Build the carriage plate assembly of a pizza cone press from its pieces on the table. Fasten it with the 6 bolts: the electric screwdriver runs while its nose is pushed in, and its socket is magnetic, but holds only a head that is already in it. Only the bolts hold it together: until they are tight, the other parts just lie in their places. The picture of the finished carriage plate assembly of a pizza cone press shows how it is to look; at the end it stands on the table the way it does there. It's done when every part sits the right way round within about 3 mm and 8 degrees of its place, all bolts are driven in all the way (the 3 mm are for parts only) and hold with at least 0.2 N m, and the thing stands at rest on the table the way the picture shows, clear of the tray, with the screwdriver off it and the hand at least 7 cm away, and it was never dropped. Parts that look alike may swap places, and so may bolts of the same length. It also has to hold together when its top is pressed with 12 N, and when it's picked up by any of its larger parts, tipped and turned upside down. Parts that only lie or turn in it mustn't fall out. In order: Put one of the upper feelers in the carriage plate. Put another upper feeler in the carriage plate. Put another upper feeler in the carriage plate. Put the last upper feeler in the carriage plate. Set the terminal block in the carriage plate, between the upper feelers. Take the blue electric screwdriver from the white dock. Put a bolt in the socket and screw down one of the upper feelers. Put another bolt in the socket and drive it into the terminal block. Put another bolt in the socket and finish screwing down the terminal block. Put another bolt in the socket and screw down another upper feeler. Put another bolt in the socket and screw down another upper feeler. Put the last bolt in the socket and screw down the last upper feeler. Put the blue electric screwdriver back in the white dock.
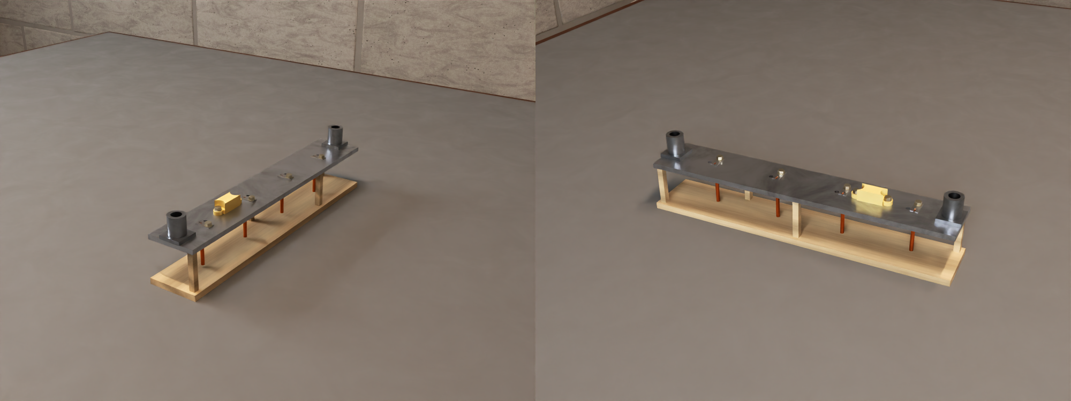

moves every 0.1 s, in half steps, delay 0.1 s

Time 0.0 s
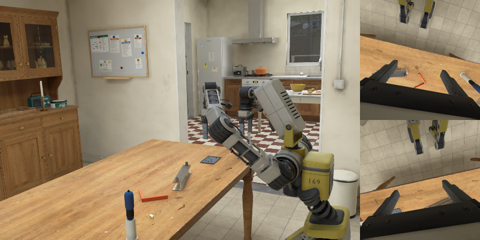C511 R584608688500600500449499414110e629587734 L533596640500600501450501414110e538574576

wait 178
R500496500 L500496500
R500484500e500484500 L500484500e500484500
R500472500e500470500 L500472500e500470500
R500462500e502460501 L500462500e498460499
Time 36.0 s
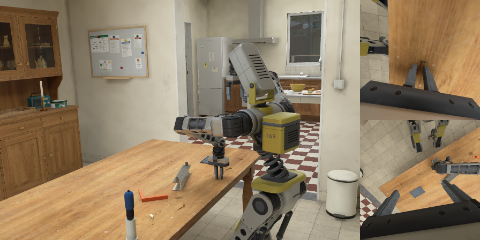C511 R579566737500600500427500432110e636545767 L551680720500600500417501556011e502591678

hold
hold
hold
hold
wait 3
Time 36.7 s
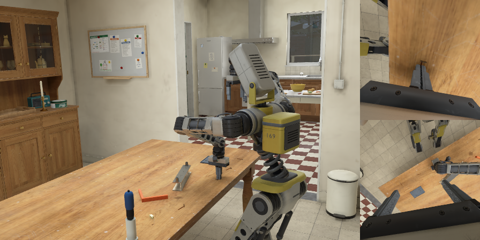C511 R579566737500600500427500432110e636545767 L551680720500600500417501556002e502591678

hold
hold
hold
hold
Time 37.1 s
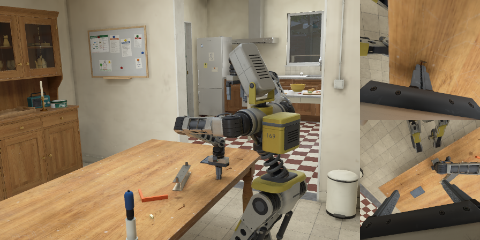C511 R579566737500600500427500432110e636545767 L551680720500600500417501556002e502591678

hold
hold
hold
hold
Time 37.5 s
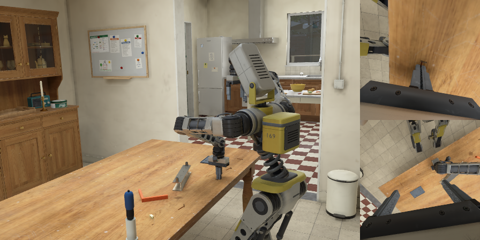C511 R579566737500600500427500432110e636545767 L551680720500600500417501556002e502591678

R500502500500500500460
R494508498499504502460 L498496499
R489516495495512504460e510496499 L499486497500498500500
R479532491491522506460e517494499 L498474499501492498500
R473544487489530510460 L496466500502482497500
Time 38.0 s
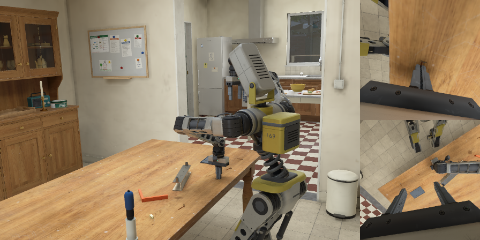C511 R578568737498600498424498435069e636545767 L551679719500600500417501555002e501590678

R466556483485536512483 L489462498505466492500
R461562482482542512500 L484464495508448488500
R458564480481544511500 L481468492508430484500e462488449
R458566480479544510500e497534515 L478474490507420478500
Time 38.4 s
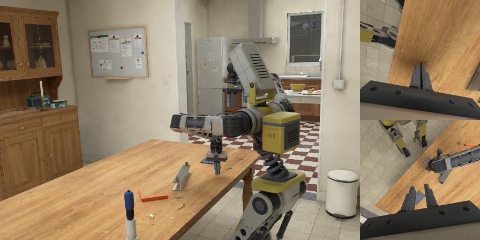C511 R571580734489599490410486458023e638548769 L549671719505600504406504533002e496586673

R458566480477544509500 L475476491506416473500
R455566481476542508500 L474476493502414471500e463506428
R458562480476542508500 L474474493501414469500
R461562479474542507500 L475474491497416467500
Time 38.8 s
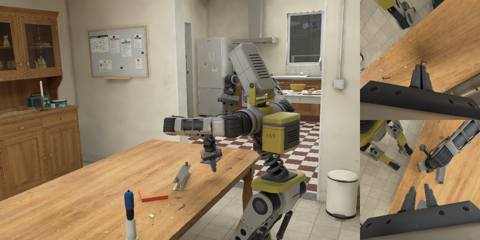C511 R562592730479596480404476488023e637555772 L544666717516598514404519480002e488586658

R460562481473540504500 L476474489494418465500
R459562483472540503500 L476474489492418461500
R457562482470540502500 L475474491490420460500e486504429
R457562482468538501500 L475472491487422458500
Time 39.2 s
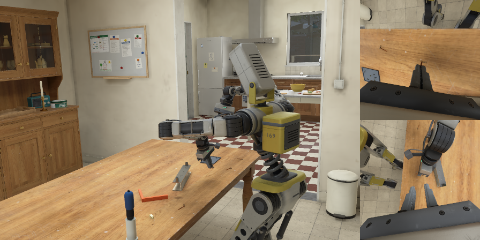C511 R552608725466589469407474527023e635562775 L538659715530592527449539424002e483589642

R458562480468538501500 L475472491484424454500
R460562481467536500500e482536505 L474472488483426453500
R461560479468534498500 L476472489481428452500
R463558481471532498500 L475472491479432451500
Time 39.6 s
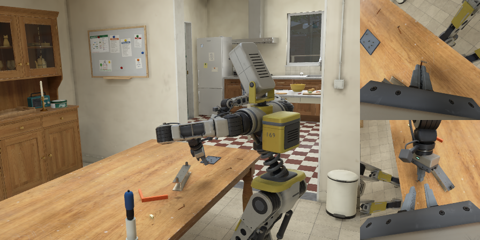C511 R544620721457581461418483554023e631570776 L533654713539585536505538407002e481589628

R464554479475524498500 L477476492478440453500
R465550480482516498500 L481478492481450459500
R471544479491508499500 L487486494487466472500
R477534480497504501500 L492492497492482483500
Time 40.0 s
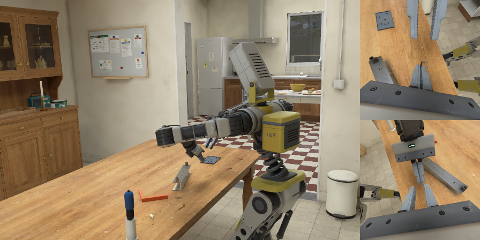C511 R535633716450573454431498573023e625578776 L527648710548575546561509421002e482590617

R485522486 L497496501497492491500
R493512493 L500500500
R497506498
hold
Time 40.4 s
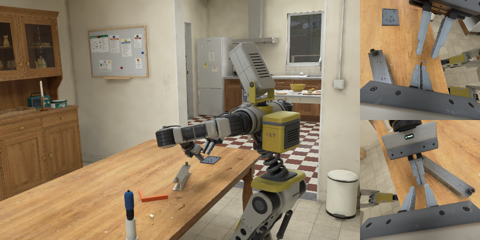C511 R532639713449572454432499574023e619581775 L526647710550572548568500427002e482590616

R500500500
hold
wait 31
R498502499498502499500
R498506496496504495500
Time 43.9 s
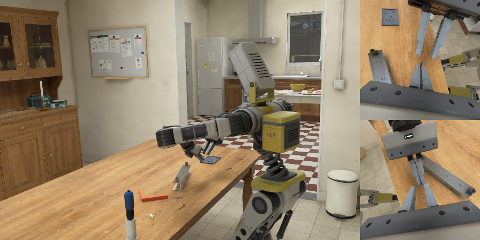C511 R532639713449572454432499574023e619581775 L527647710550572548568501427002e482590616

R495510492497506493500
R492514490497508493500
R491512492496508495500
R496508495
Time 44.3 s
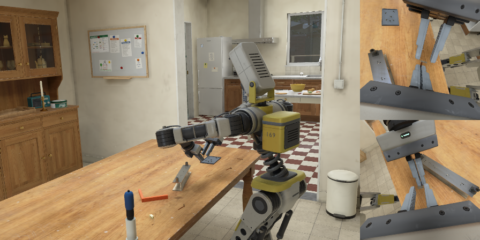C511 R530641712449573454436503576023e617581775 L527647710550572548568501427002e482590616

R498504499
hold
R498500499
R500498500500500500477
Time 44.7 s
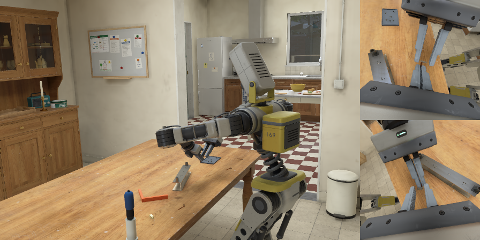C511 R530642711449573454437505578023e616582774 L527647710550572548568501427002e482590616

R500498500
hold
hold
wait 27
L500500500500500500514
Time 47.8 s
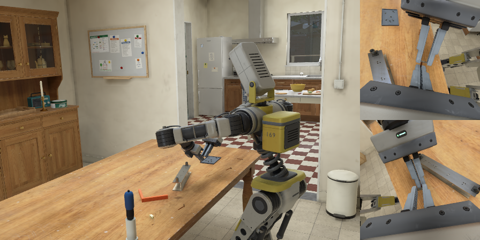C511 R530642711449573454437505578015e615582774 L527647710551572547568501427002e482590615

L500500500500500500508
R500500500
L500500500
L498498499
R499502502503498499500 L493492493
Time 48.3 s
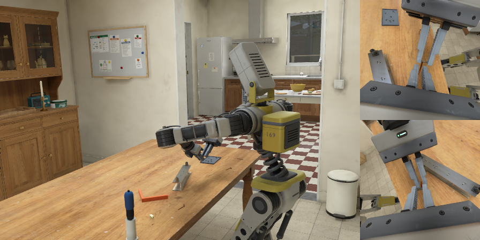C511 R530642711449573454437505578015e615582774 L527647710551572548568501427010e482590615

R495502504504498500500 L484482487499500502500
R486504515514494500500 L470478476498500503500
R478506526524488499500 L455480466496500507500
R465512539537478498500 L437488454492500509500
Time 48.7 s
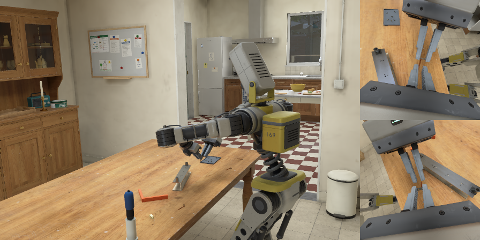C511 R529642712450574456436503577015e614581774 L524644708550573547568501427010e483589612

R452520555550472497500 L419498448487500513500
R445522562556466494500 L408506443485500516500
R444520564558464492500 L405510441484500518500
R448520562554464490500 L412510445485500516500
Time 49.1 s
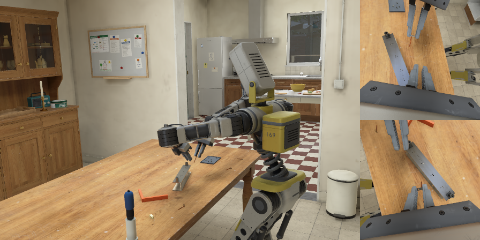C511 R519646723460588476421480558015e602577769 L506643696542581541568501427010e485586603

R451520557549466487500 L423510453486500515500
R462522544538472489500 L444508466488500511500
R475528531527480491500 L463504476493500507500
R488530518515488495500 L482502488495500504500
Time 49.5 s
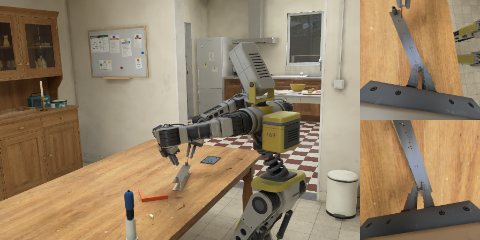C511 R509651735472596500408473528015e588575759 L490645685533589532568501427010e487585599

R495526508507496497500
R498520503
R500514500
hold
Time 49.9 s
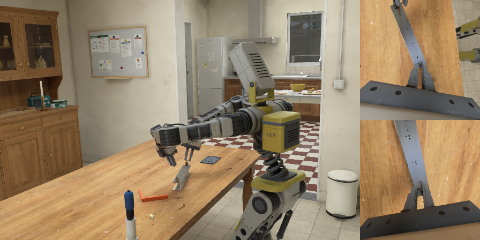C511 R507656738474596506406474521015e585578756 L487645684532590530568500427010e487585598

hold
hold
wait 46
R500502500
R499504502502500501500
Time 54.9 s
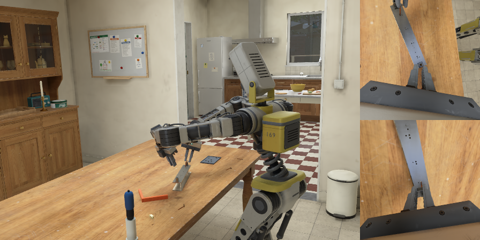C511 R507657737474596506406473521015e585578756 L488645684532590530568501427010e487585599

R497506501503500499500
R498506499
R500506500
R501504503
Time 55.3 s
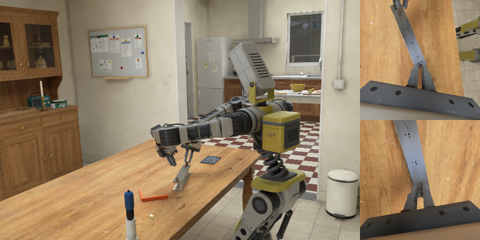C511 R507658738474596507406473521015e584579756 L488645684532590530568501427010e487585599

R502504504
R502504501e498494499
hold
R503504499
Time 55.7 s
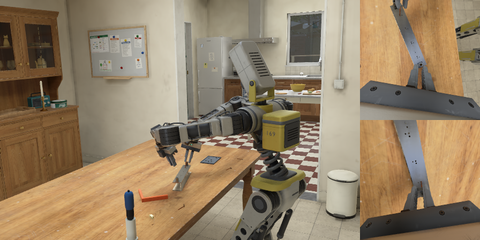C511 R507658738474596507406473521015e585578756 L488645684532590530568500427010e487584599

hold
hold
R502502497
R504502498
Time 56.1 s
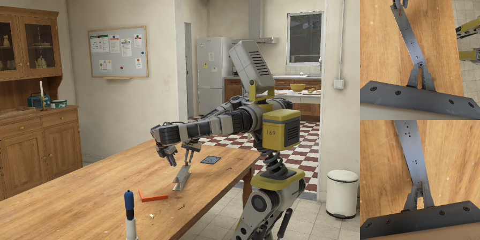C511 R507658738474596507406473521015e584578756 L488645684532590530568501427010e487583599

R504502500
R502502501
R497502501498500496500
R494500501497500486500
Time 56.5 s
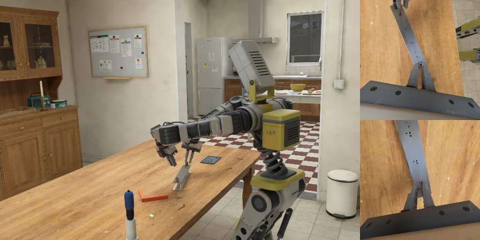C511 R508658738474596507406473521015e585578756 L488645684532590530568501427010e487583599

R492498502495500478500
R491498503495500475500
R491498503496500476500
R492498502498500482500
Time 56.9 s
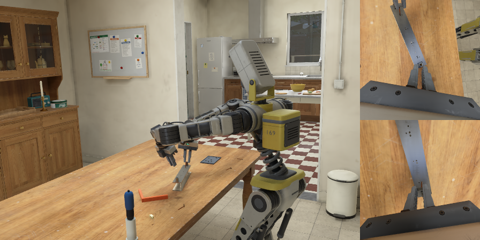C511 R506658738491600503403491522015e579581750 L488645684532590530568501427010e487583599

R493498500497500486500
hold
R498500499
hold
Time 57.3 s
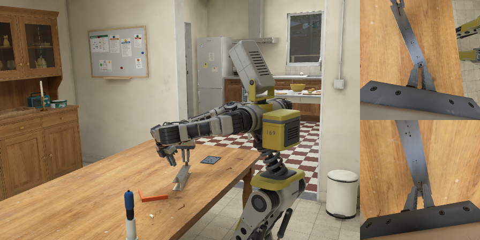C511 R505658738500600501402500522015e574584743 L488645684532590530568501427010e487583599

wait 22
R500502500
R499504502
R500508500
R500512500
